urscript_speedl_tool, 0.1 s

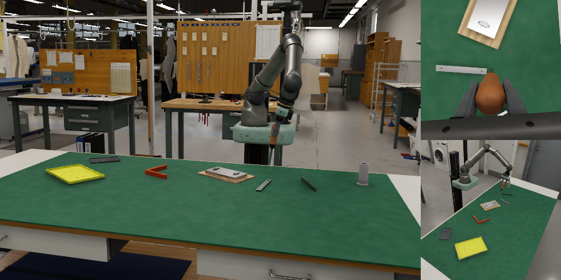R 279 313 1748, -26 95 16, 25 -10 96, 34. Base. Camera 532, 0 20 98, 100 -1 0

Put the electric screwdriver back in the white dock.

speedl(in_tool([-0.162, 0.032, -0.078, -0.01, -0.22, -0.02]), a=5)
rq_move(254)
set_base([0.000, 0.000, 0.00])
